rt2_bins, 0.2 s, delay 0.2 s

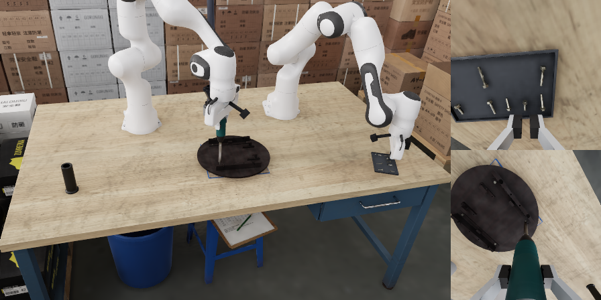R 473 -84 225, 0 0 -100, 74 -67 0, 36. L 552 666 31, 0 0 -100, -86 51 0, 9. Camera 1710 -426 961, -80 23 -56, 26 97 4

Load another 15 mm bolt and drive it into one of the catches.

0 128 128 126 128 128 128 170 128 128 123 128 128 130 224
